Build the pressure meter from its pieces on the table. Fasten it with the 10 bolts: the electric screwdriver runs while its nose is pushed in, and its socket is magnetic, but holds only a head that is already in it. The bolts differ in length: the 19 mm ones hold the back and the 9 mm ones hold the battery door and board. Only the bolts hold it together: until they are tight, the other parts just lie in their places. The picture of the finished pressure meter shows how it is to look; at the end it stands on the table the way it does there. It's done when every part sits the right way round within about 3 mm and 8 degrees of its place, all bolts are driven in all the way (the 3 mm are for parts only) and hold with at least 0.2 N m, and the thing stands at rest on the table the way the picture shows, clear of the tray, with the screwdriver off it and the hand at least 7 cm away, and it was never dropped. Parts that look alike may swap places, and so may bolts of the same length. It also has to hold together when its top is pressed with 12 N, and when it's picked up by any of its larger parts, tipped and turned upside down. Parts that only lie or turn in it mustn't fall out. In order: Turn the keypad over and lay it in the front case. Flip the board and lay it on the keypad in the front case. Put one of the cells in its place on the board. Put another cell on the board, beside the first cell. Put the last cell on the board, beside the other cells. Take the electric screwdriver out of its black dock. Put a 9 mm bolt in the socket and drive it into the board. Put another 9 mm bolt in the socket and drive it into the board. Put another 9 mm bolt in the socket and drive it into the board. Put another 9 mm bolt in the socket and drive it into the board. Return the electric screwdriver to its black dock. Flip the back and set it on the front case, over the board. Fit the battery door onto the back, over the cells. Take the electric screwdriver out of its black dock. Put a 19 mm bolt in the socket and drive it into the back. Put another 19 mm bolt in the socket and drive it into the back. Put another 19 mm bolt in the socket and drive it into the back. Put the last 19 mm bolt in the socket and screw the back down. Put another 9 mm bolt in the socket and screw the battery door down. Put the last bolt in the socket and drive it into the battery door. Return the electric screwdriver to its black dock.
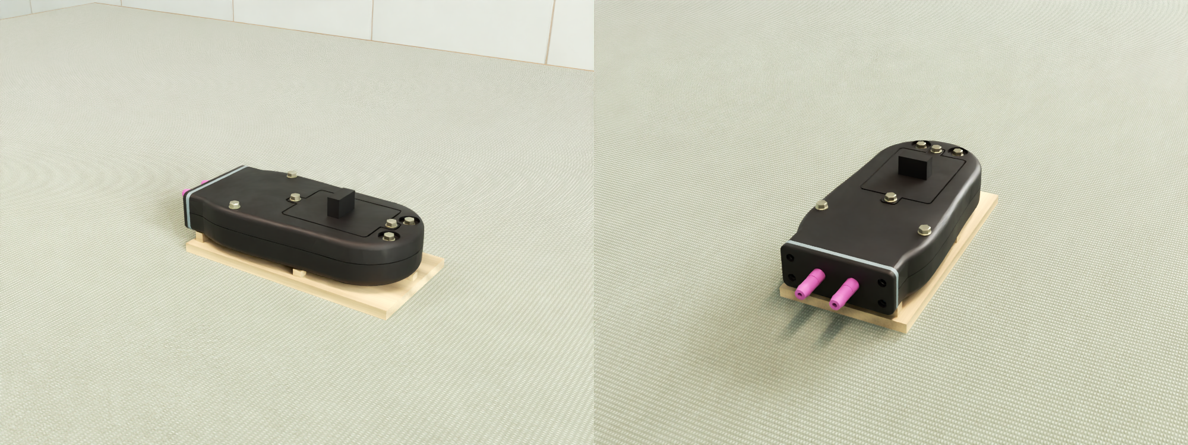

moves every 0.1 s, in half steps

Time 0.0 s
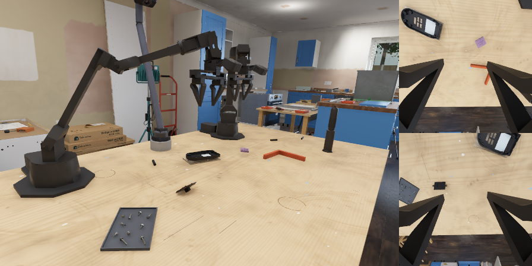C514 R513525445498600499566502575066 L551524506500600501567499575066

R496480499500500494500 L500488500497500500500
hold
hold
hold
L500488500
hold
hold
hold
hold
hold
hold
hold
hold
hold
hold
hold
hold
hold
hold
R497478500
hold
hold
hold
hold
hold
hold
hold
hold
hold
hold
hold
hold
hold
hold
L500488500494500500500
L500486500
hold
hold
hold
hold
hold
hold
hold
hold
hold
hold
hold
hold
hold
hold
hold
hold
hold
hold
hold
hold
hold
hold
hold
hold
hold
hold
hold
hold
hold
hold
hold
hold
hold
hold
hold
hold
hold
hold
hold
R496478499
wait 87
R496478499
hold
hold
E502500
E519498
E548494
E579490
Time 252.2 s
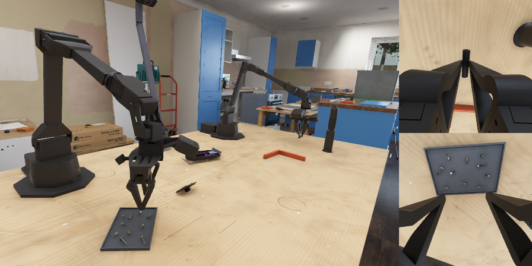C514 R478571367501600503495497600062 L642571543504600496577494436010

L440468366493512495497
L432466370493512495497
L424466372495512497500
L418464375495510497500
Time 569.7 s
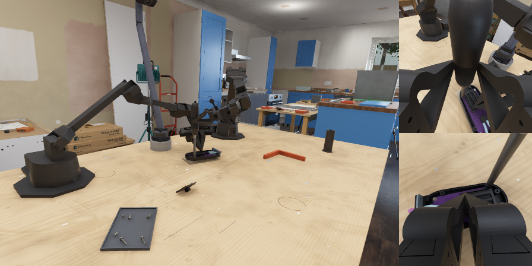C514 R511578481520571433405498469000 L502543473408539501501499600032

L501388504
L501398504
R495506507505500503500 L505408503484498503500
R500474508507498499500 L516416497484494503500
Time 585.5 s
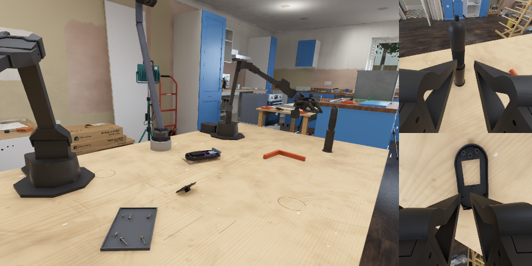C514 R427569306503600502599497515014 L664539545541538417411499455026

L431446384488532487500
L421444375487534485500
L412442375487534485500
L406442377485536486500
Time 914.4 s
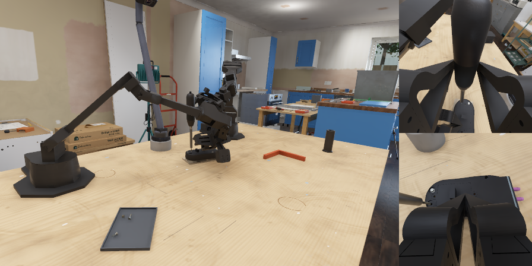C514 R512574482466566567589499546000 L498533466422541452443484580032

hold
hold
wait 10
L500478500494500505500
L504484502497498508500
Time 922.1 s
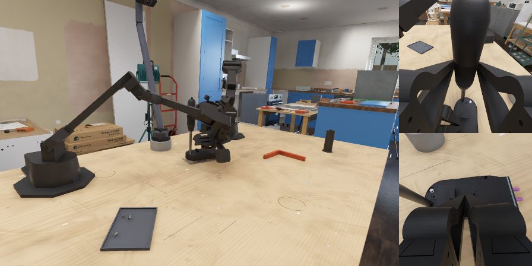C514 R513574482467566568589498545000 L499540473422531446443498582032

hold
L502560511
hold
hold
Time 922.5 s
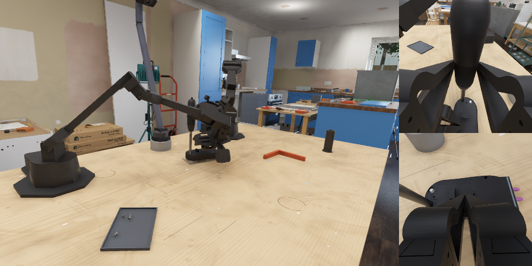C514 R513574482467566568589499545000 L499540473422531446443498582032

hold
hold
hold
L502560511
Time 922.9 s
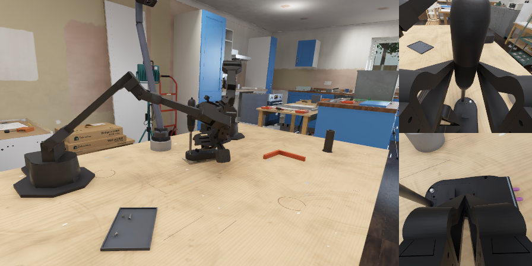C514 R513574482467566568589499545000 L499540473422531446443498582032

hold
L502562511
hold
hold
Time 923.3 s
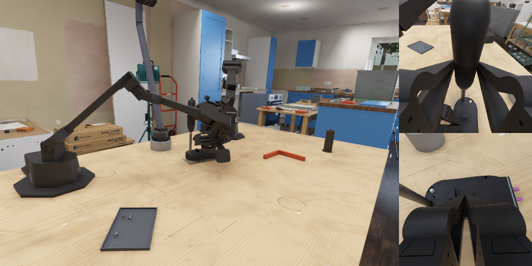C514 R513574482467566568589499545000 L499540473422531446443498582032

L501562510
hold
hold
R498518491493498501500 L501562510
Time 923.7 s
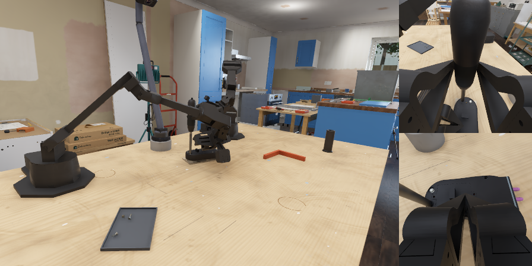C514 R513574482467566568589499545000 L499540473422531446443498582032

hold
hold
hold
hold
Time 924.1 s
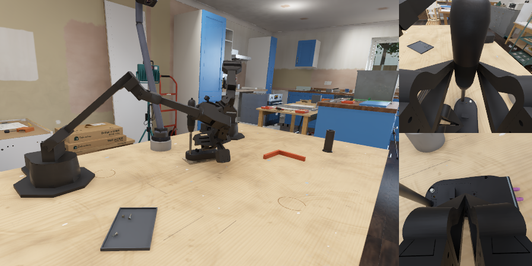C514 R513574482467566568589499545000 L499540473422531446443498582032

R498520491
R498522491
R498524491
hold
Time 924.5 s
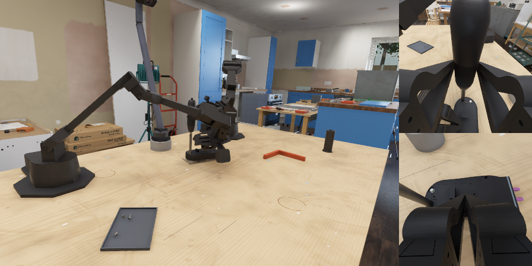C514 R513574482467566568589499545000 L499540473422531446443498582032

hold
hold
hold
L502560509
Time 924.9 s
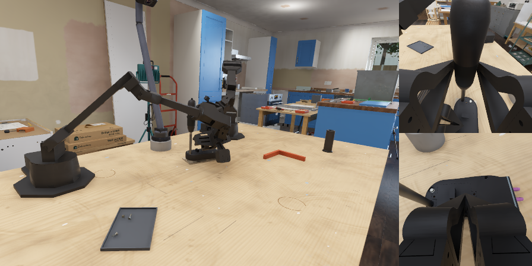C514 R513574482467566568589499545000 L499541473422531446443498582032

hold
hold
hold
hold
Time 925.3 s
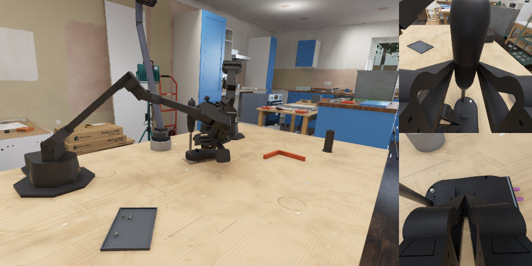C514 R513574482467566568589499545000 L499541473422531446443498582032

hold
hold
hold
hold
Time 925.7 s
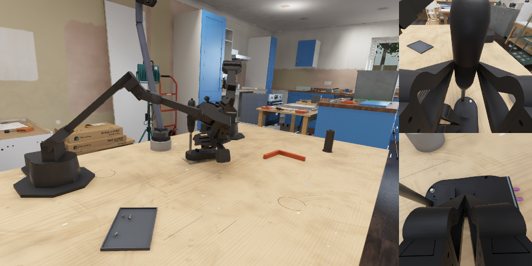C514 R513574482467566568589499545000 L499541473422531446443498582032

hold
hold
hold
hold
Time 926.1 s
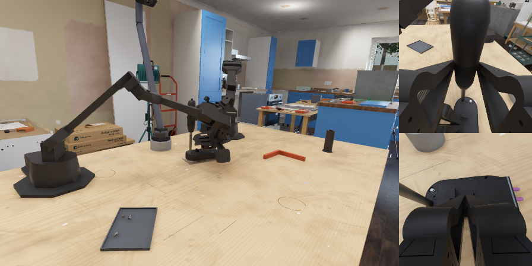C514 R513574482467566568589499545000 L499541473422531446443498582032

hold
hold
hold
hold
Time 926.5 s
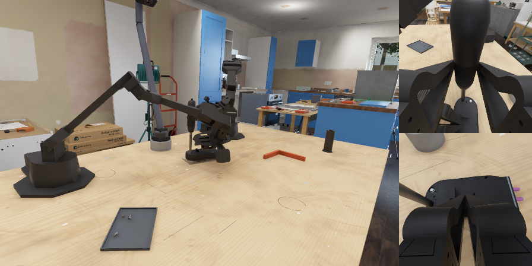C514 R513574482467566568589499545000 L499541473422531446443498582032

hold
hold
L501556510
hold
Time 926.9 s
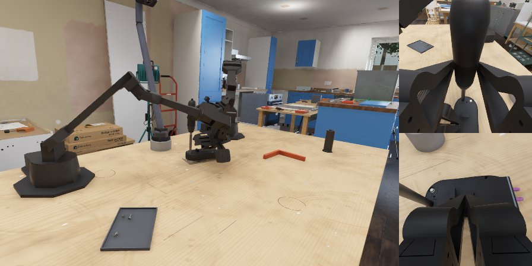C514 R513574482467566568589499545000 L499541473422531446443498582032

hold
hold
hold
hold
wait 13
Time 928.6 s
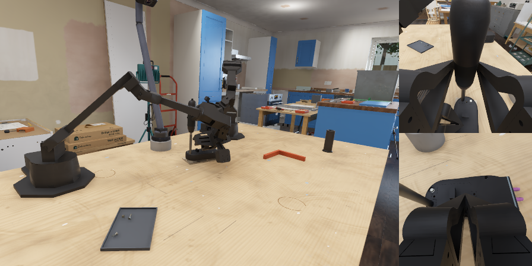C514 R513574482467566568589499545000 L499541473422531446442498582032

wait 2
L500548508
L498516507504502496500
L497484503497502497500
L496460501494500500500
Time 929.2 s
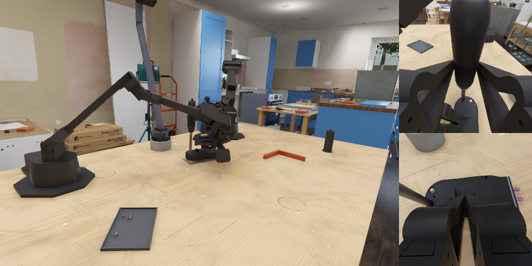C514 R513574482467566568589499545000 L499541473422531446443498582032

L497440500490500501500
L497420500489500502500
L497402500486500505500
L497390500
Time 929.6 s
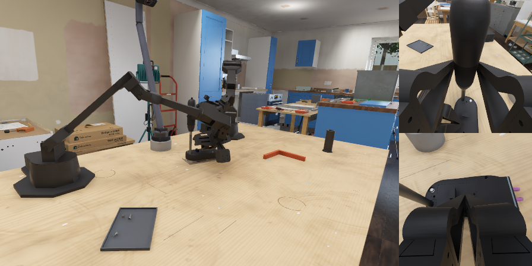C514 R513574482467566568589499545000 L499539473422533447443498582032

L499380501
L499390501
R499518490 L497410500
R503488492496498496500 L493430493490500504500
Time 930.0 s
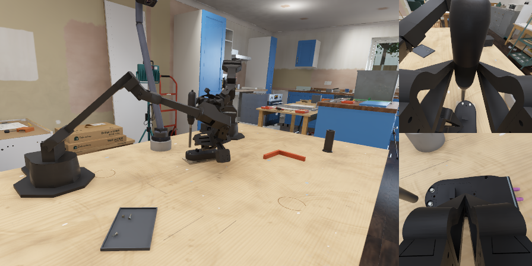C514 R513574482467566568589499545000 L499533473422531446442498582032

R508458491498498491500 L489438485494500505500
R512438487498500489500 L482426473495500507500
R518424481501500489500 L475414460497498508500
R521426479502502490500 L466398447498498510500
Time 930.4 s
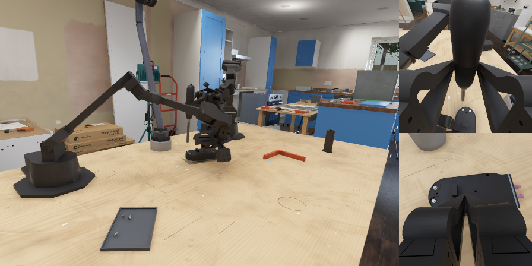C514 R513573480466567566589500546000 L497525469421530446442495581032

R521430476505500490514 L458388438501496510500
R519430473507496483509 L455384438501494510500
R516426464507492472500 L458394444498492510500
R519426446510484457500 L466414456497494508500
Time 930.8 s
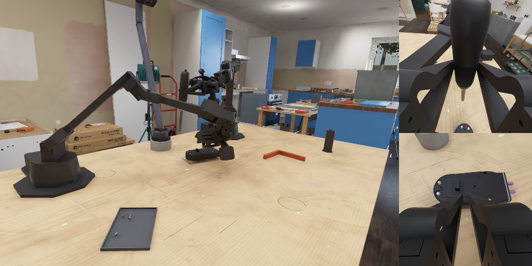C514 R515570476467567567587495548008 L491513460422528444440489579032

R518424425510476443500 L474434467497494508500
R517430399510466430500 L483454478
R514436380507460421500 L489466488
R507438367505454418500
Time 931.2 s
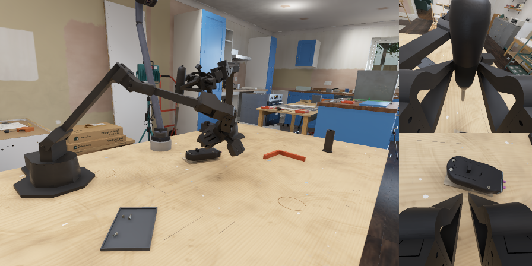C514 R516566461477572565570466563008 L488511456422528443438487578032

R501438363500450416500 L496468498
R491440361498448416500 L498458504
R482442363495444419500 L500452508491500505500
R476444366492444422500 L501450510
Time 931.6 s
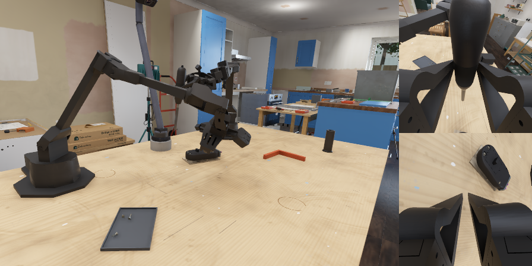C514 R515563443487578561534446577008 L488511456423528443438487578032

R469448369487442426500
R462454370484440428500
R456460373483438432500
R448470375481434437500
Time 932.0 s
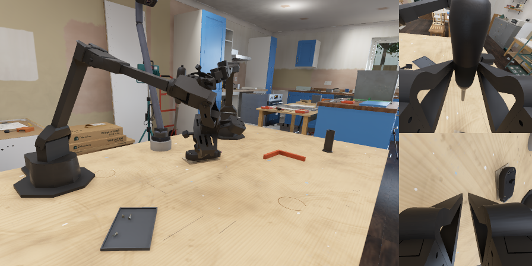C514 R510561423497584554486446583008 L488511456422528443438487578032

R442480378479432441500
R433488383479430446500
R427496385477428451500
R421500391478426455500
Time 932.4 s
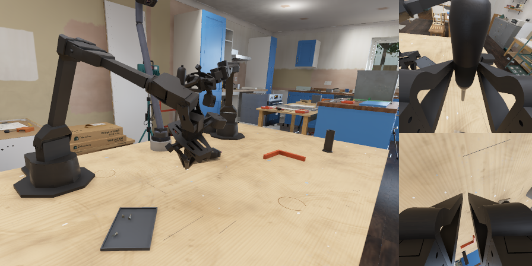C514 R498564403501589545436466569008 L488511456422527443438487578032

R415504396478424458500
R409504404480424459500
R406504413479422462500
R403506418479422465500
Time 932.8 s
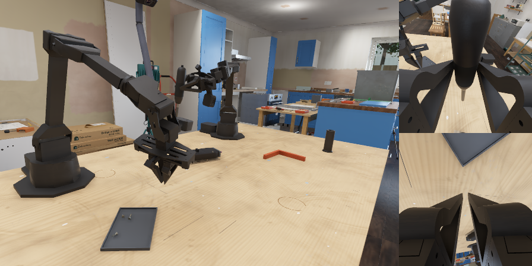C514 R484569388501593537408486536008 L488511456422527443438487578032

R405508427482424468500
R413512436484432474500
R425518449487442479500
R442528466491458487500
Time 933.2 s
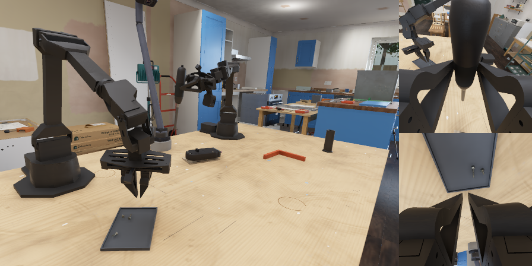C514 R472573380499595533400498503008 L488511456422527443438487578032

R460532479495474491500
R477528489497486494500
R489520494
R499506496497498497500
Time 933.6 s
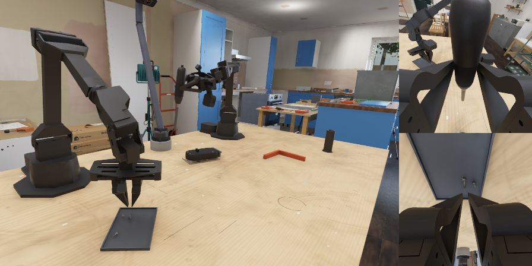C514 R467578378499595531400502490008 L488511456422527443438487578032

R504496496497500497500
R506490497
R506490497
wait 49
R503498497
R500504500497502500500
R500510500496502501500
R500516500493504501500
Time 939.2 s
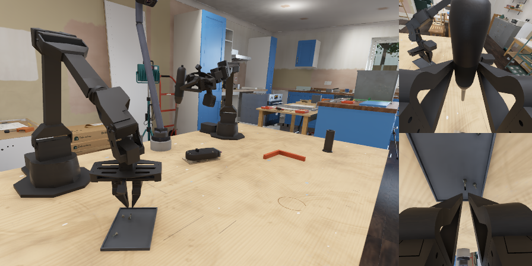C514 R468579377499595530400502491008 L488511456422527443438487578032

R503520500493506501500
R503522500492506500500
R503524500493506501500
R503522500494506500500
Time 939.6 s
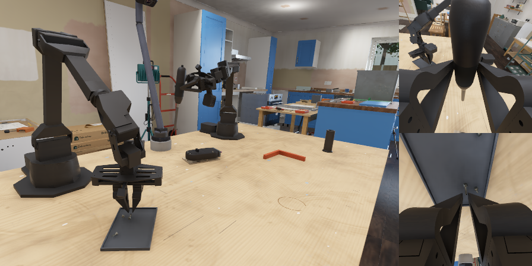C514 R468582377500597526400501494008 L488511456422527443438487578032

R501518501494504500500
R500514500
R500510500
hold
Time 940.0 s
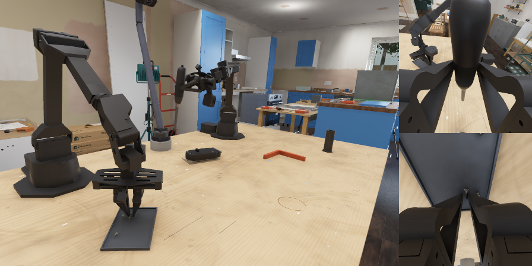C514 R468585377500597524400501496008 L488511456422527443438487578032

hold
hold
R500502503
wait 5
R500498500
R506488497497500497500
R509480495496500496492
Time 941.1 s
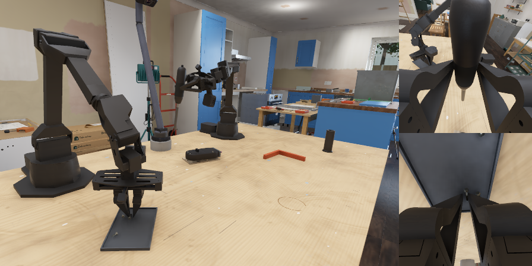C514 R468585377500597524400501496008 L488511456422527443438487578032

hold
hold
hold
hold
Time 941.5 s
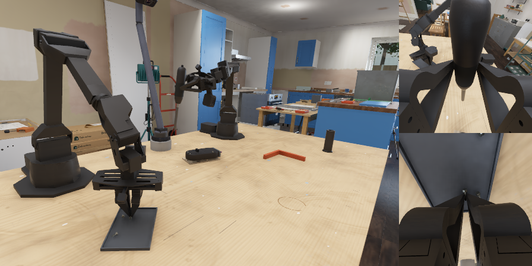C514 R468585377500597524400501496002 L488511456422527443438487578032

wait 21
R507478493
R509472492495500494500
R512462489
R513446491493500493500
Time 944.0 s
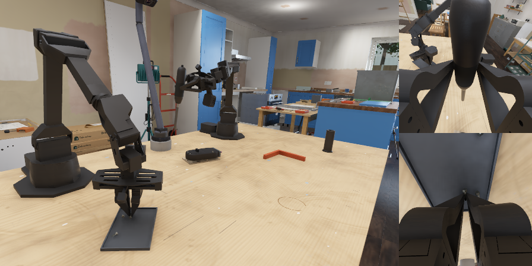C514 R468584377500597524400501496002 L488510456422527443438487578032

R515428492493498493500
R514410501492496494500
R513400515490494498500
R512400538486490505500
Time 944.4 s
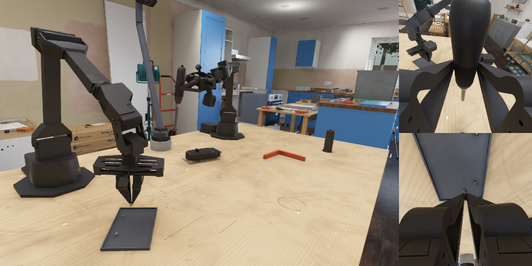C514 R468577378499597523400500495002 L488510456422527443438487578032

R508408563480484510500
R502428587472478517500
R493446603465472521500
R487458608458470522500
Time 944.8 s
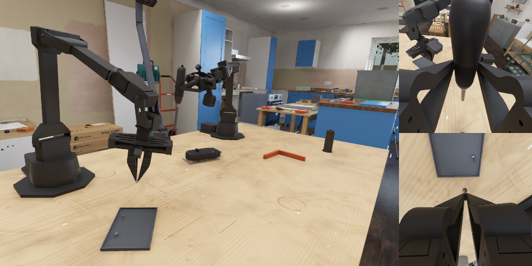C514 R468567391484598509402486485002 L488510456422527443438487578032

R481464608452468519500
R480460601447468510500
R481458592445468501500
R481456587445466493500
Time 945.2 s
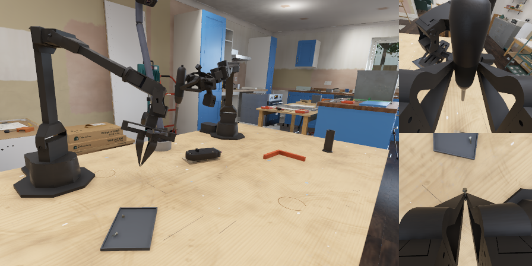C514 R465564406477595479407472477002 L488510456422527443438487578032

R484458581445466487500
R487464579446466481500
R489470577446464479500
R491480577445462477500
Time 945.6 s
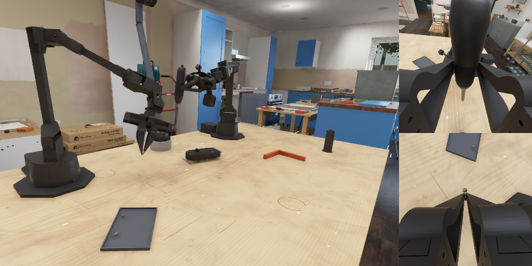C514 R463560418490586449409471469002 L488510456422527443438487578032

R493486579445458474500
R495490582446456470500
R497492586450452465500
R496486595456448456500
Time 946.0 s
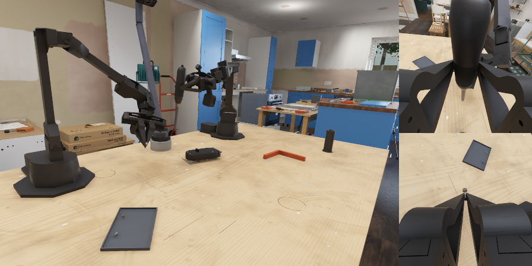C514 R462559431517568428413476457002 L488510456422527443438487578032

R496480603462444451500
R497478610470444449500
R501478615479444449500
R516482617487452455500
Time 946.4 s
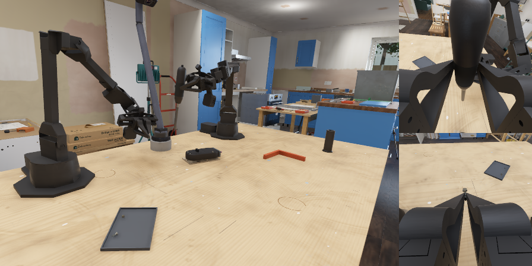C514 R462556448553548430423491436002 L488510456422527443438487578032

R536488615495460464500
R564496604499474474500
R587504588
R594510561
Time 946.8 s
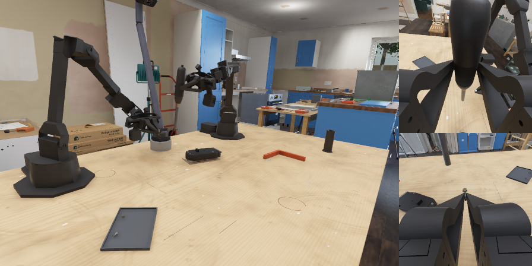C514 R471557463567539437432498426002 L488510456422527443438487578032

R592512533
R580508509
R567504491
R552502480
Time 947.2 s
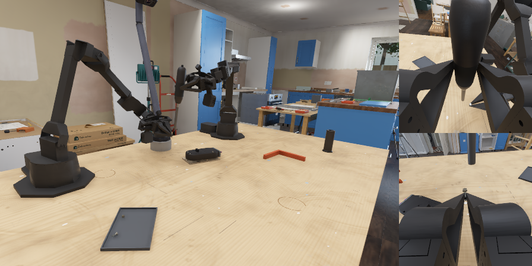C514 R482559463568538437432498426002 L488510456422527443438487578032

R541502474500498497500
R530500476499498499500
R520500480
R512500487
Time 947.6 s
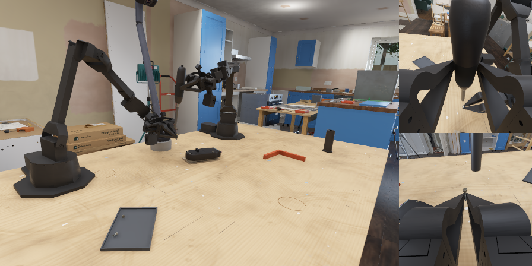C514 R486560460568538437433499426002 L488510456422527443438487578032

hold
R504492499501500499500
R504486502503500497500
R503484503
R503484503504500496500
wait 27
L502450511
L506446516491500505500
L512444519
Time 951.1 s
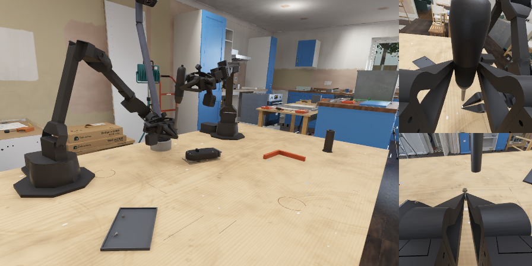C514 R487560460568538437433499426002 L488510456422527443439487578032

L516444521491500508500
L520446522490500509500
L524446524489500512500
L524448524
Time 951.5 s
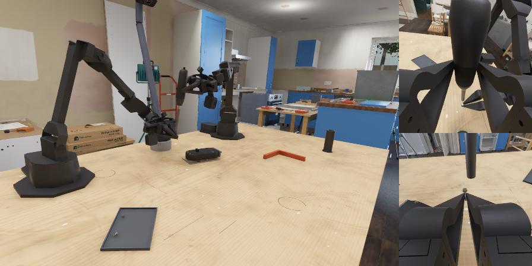C514 R487560460568538437433499426002 L490512457422527444439485578032

L523448523491500511500
L517448522
L513446521
L510444520
